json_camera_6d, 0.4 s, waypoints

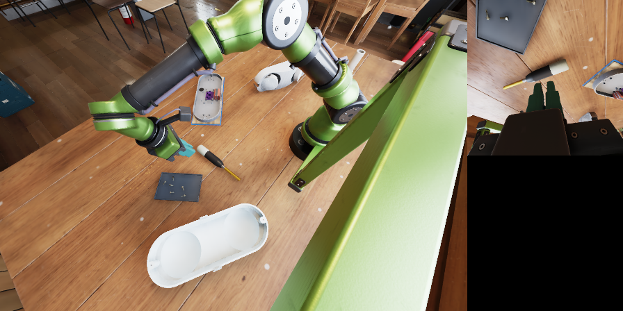R -137 -16 471, 32 24 92, -56 -73 39, 8. Camera 527, 0 -47 -88
{"arm": {"position": [-0.137, -0.016, 0.471], "rotation": [-0.764, 0.638, 0.097, -0.561, -0.730, 0.391], "gripper": 0.008}}

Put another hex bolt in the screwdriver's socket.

{"arm": {"position": [-0.153, 0.008, 0.460], "rotation": [-0.462, 0.836, -0.296, -0.884, -0.410, 0.224], "gripper": 0.009}}
